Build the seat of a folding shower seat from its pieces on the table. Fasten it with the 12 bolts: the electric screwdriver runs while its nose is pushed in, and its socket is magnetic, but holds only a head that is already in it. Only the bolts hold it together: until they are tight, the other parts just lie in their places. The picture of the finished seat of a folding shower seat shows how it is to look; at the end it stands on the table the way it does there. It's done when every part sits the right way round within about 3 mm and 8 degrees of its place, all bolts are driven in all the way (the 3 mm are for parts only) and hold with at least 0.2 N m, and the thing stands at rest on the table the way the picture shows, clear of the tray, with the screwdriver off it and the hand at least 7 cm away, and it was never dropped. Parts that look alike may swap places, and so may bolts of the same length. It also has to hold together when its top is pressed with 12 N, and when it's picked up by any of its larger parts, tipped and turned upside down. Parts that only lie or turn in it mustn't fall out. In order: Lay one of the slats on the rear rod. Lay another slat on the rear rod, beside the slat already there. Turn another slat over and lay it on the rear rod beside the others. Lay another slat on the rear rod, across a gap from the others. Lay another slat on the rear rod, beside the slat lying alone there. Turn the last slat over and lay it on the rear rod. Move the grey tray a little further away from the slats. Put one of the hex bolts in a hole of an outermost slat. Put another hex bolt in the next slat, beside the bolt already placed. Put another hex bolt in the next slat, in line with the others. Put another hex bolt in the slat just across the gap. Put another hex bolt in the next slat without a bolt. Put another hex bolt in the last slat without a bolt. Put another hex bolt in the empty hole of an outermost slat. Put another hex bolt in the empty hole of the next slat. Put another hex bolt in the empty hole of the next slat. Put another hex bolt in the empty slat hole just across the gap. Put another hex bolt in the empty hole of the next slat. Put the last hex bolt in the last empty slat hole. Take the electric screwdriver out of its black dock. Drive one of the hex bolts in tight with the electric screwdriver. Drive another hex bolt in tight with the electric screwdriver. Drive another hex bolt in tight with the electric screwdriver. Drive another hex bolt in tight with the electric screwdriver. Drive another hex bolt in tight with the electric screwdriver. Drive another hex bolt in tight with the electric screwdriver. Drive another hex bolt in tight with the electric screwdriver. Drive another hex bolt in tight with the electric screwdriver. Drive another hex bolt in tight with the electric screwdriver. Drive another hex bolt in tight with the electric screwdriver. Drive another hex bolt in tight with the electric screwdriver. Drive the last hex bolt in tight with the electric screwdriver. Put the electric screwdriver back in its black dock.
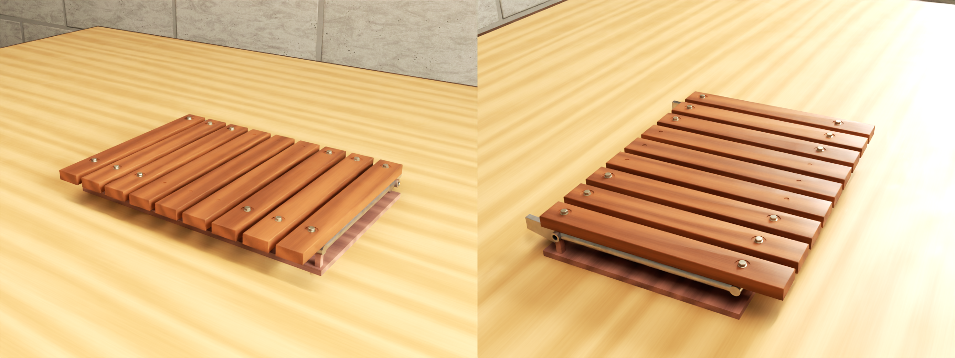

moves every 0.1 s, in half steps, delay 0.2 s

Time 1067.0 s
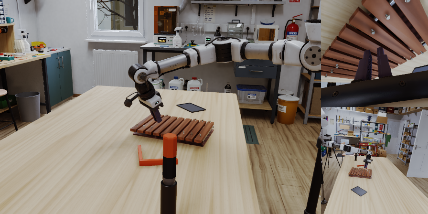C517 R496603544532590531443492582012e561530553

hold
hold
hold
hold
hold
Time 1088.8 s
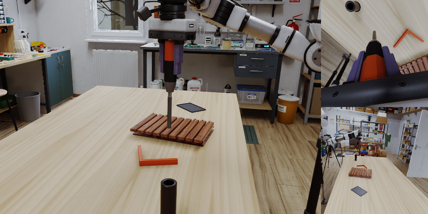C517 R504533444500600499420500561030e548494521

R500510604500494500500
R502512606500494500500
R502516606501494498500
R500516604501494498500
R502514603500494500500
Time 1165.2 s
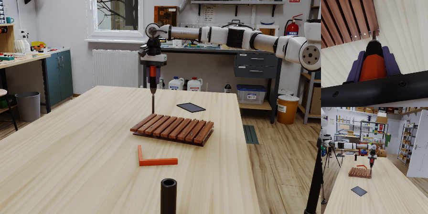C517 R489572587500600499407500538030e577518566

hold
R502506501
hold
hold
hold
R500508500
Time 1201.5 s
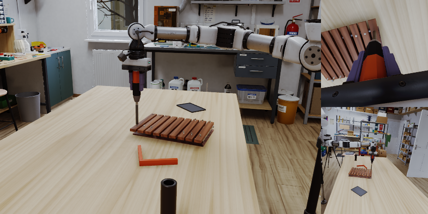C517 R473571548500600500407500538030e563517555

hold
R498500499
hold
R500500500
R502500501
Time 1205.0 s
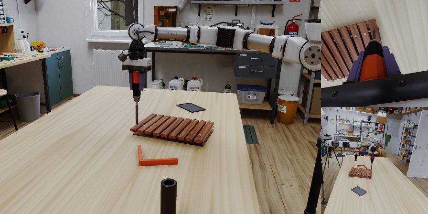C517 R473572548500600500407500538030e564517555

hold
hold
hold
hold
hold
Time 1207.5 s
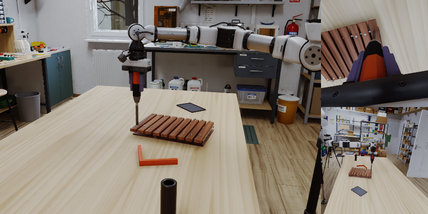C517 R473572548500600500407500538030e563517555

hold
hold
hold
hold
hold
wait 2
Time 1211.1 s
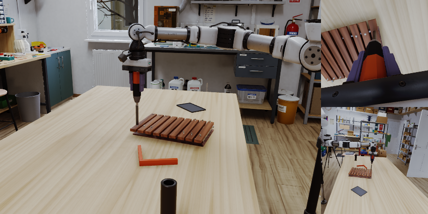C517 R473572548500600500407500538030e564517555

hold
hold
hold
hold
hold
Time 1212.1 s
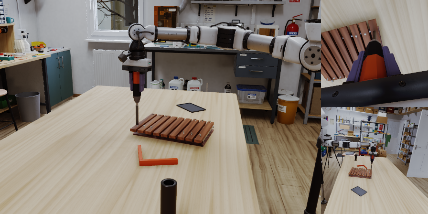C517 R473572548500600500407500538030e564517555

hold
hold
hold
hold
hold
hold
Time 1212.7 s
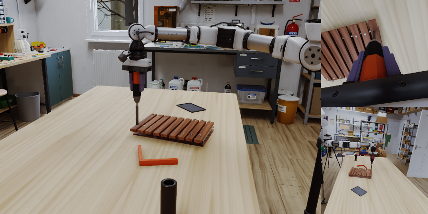C517 R473572548500600500407500538030e564517555

hold
hold
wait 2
R502500501
R502502501
R500504500
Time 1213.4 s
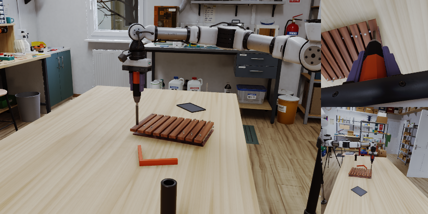C517 R473572548500600500407500538030e564517555

R500506500
hold
R500506500
hold
hold
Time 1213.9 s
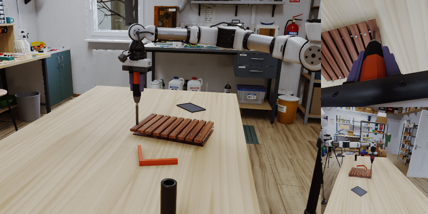C517 R473572548500600500407500538030e564517555

hold
hold
hold
hold
R499506502
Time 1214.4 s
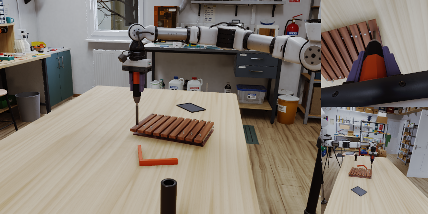C517 R473572548500600500407500538030e564517555

R500508500
hold
R500508500
hold
hold
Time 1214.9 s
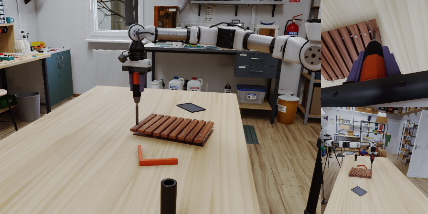C517 R473572548500600500407500538030e563517555

R501508498
hold
hold
hold
R499508502
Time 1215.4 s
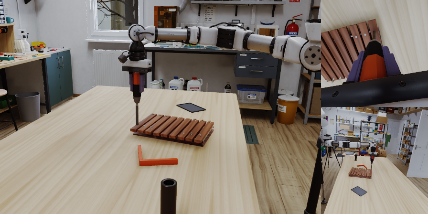C517 R473573548500600500407500538030e564517555

R497508500
R498508499
hold
hold
R499508502
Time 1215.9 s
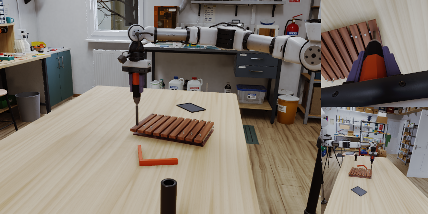C517 R473573547500600500407500538030e563518555

R500508503
hold
R500508503
R500508500
R500508500
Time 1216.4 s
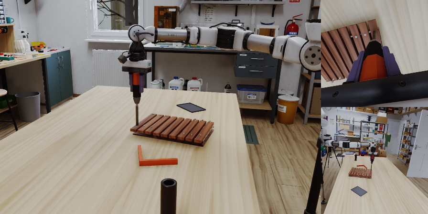C517 R473573548500600499407500538030e563518555

R500508500
R500510500
hold
hold
hold
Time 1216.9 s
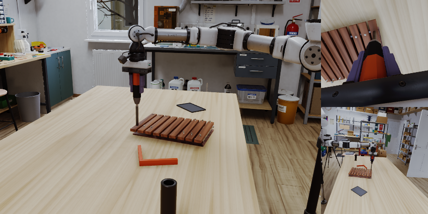C517 R473574548500600500407500538030e563518555

R499510502
hold
hold
hold
hold
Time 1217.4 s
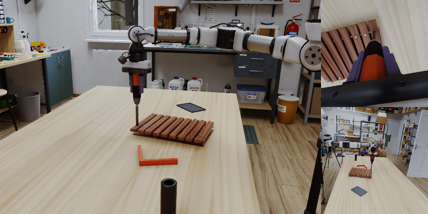C517 R473574548500600500407500538030e563518555

R500508500
hold
hold
R499510502
hold
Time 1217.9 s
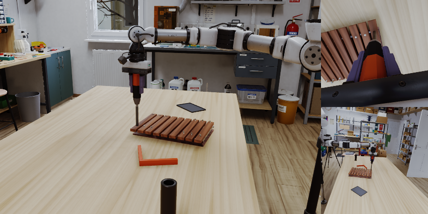C517 R473574548500600500407500538030e563518555

hold
hold
hold
hold
hold
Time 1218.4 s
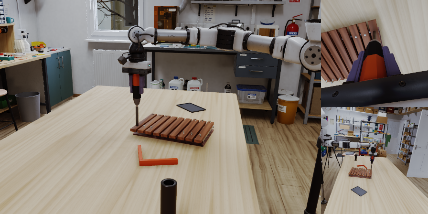C517 R473574548500600500407500538030e563518555

hold
hold
hold
hold
hold
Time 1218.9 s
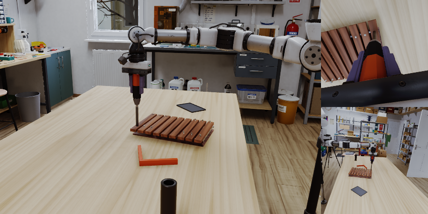C517 R473574548500600500407500537030e563518555

hold
hold
hold
hold
hold
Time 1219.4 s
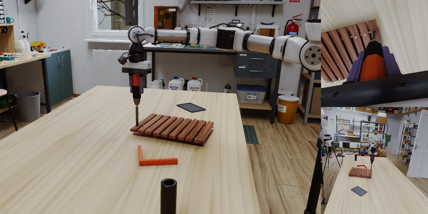C517 R473574548500600500407500538030e563518555

hold
hold
hold
hold
hold
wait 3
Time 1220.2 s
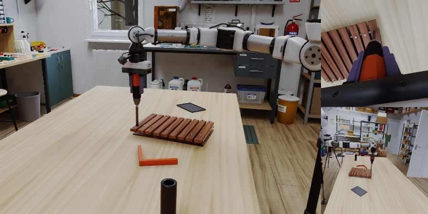C517 R473574548500600500407500538030e563518555

hold
hold
hold
hold
hold
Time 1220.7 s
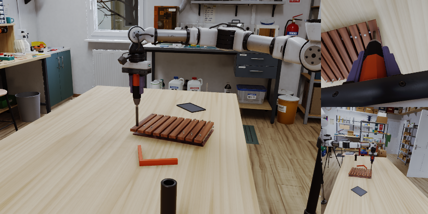C517 R473574548500600500407500538030e563518555

hold
hold
hold
hold
hold
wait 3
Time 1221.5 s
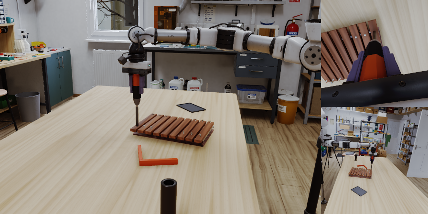C517 R473574548500600500407500538030e563518555

hold
hold
hold
R500504500
R500502500
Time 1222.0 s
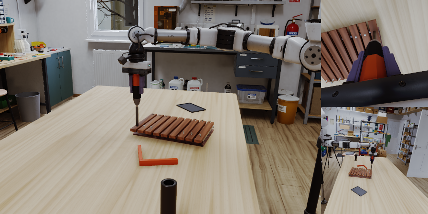C517 R473574548500600500407500538030e563518555

R500498500
R500492500
R503484500
R507472498
R521466495
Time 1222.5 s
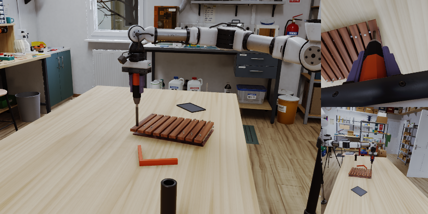C517 R473572548500600500407500538030e564517555

R534470495
R537478497
R532486496
R521494495
hold
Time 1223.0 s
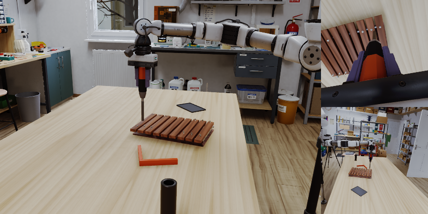C517 R482566546500600500407500538030e570514561

hold
hold
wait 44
R500500497
R498504496
R498506493
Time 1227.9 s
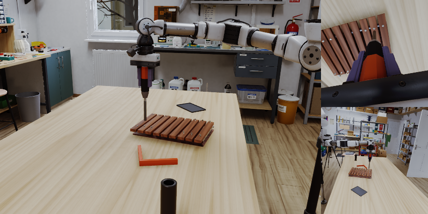C517 R482567546500600500407500538030e571514561

R496506495
R498506496
R500508497
R498508499
R500508500
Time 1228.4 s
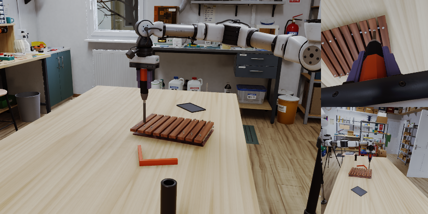C517 R481569545500600500407500538030e570515561

R500508500
R500506500
R500502500
R502500501
hold
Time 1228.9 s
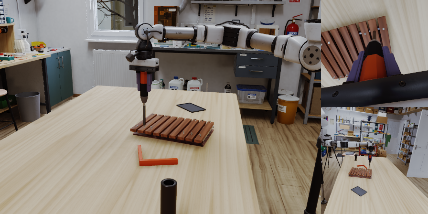C517 R481571545500600500407500538030e570516561

hold
hold
R500500497
hold
R500500500
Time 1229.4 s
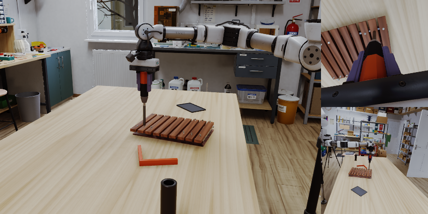C517 R481571545500600500407500538030e570516561

R502500501
hold
R502500501
hold
hold
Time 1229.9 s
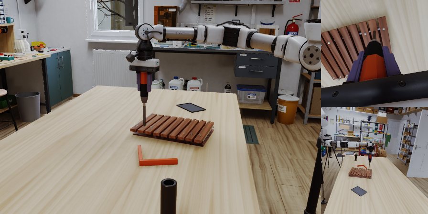C517 R481572545500600500407500538030e570516561

R501498498
hold
hold
hold
hold
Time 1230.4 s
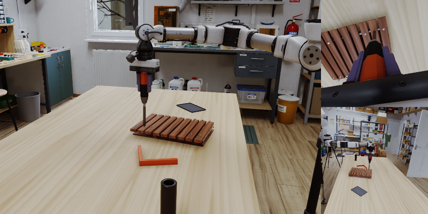C517 R481572545500600500407500538030e570516561

hold
hold
hold
hold
hold
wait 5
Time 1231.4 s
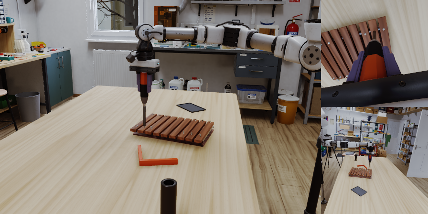C517 R481572545500600500407500538030e570516561

hold
hold
hold
hold
hold
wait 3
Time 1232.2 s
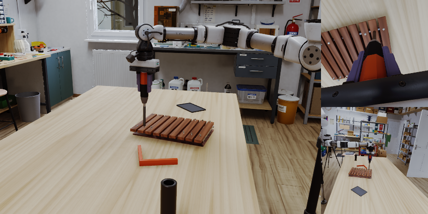C517 R481572545500600500407500538030e570516561

hold
hold
hold
hold
hold
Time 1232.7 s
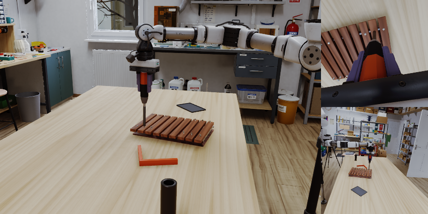C517 R481572545500600500407500538030e570516561

hold
hold
hold
hold
hold
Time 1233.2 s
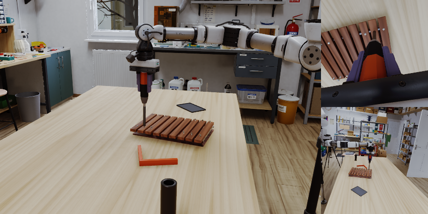C517 R481572545500600500407500538030e570516561

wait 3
R501500498
hold
R503502500
hold
hold
R500502500
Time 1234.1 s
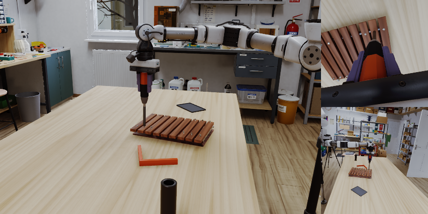C517 R481572544499600500407499538030e571516561

hold
hold
hold
hold
hold
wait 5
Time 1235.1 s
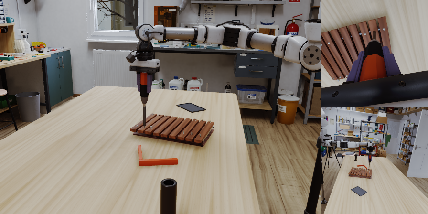C517 R481572544500600500407500538030e571516561

hold
hold
hold
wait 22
R501504498
hold
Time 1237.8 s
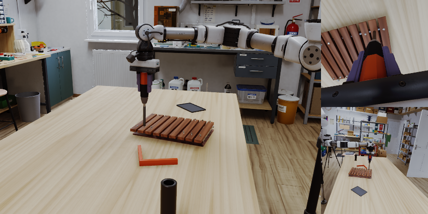C517 R481572544500600500407500538030e571516561

R503506500
R503506500
hold
hold
hold
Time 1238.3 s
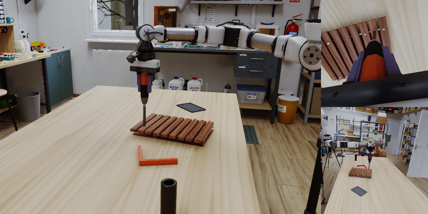C517 R481572544499600500407499538030e571516561

hold
hold
hold
R502506501
R500508500
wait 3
R502508501
hold
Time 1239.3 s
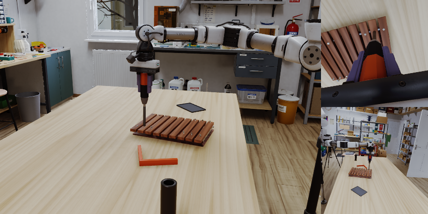C517 R481573544500600500407500538030e571517561

hold
hold
hold
hold
R500506500
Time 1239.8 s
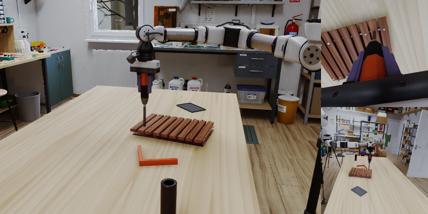C517 R482573544499600500407500538030e571517561

hold
hold
R500506500
R500508500
hold
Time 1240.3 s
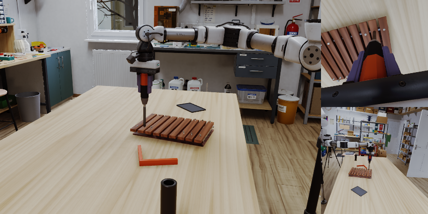C517 R481573544500600500407500538030e571517561

R498508499
hold
hold
R499508502
hold
